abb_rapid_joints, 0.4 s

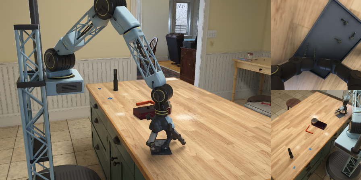R joints 58 51 6 100 -10 30 -62, 460 -547 771, 0 0 -100, 96 29 0, 4, tips 0 -15 158, 30 124 157, 0 13 160, -30 124 157. Torso joints 506. Camera -14 -1526 1362, 32 91 -26, 94 -33 0
MoveAbsJ [58.4,51.0,6.3,99.8,-10.0,29.7,-62.3], vmax, fine, tool0;
g_MoveTo 4.2;
Set_thumb [0.0,-15.0,157.8];
Set_index [30.3,124.4,157.0];
Set_middle [0.0,12.5,160.1];
Set_ring [-30.3,124.1,157.4];
Set_torso [506.1];

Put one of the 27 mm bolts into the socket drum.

MoveAbsJ [58.8,50.8,7.0,99.7,-11.0,30.1,-64.3], vmax, fine, tool0;
g_MoveTo 3.8;
Set_thumb [0.0,-14.8,157.8];
Set_index [30.3,124.3,156.7];
Set_middle [0.0,12.8,160.2];
Set_ring [-30.3,124.3,157.8];
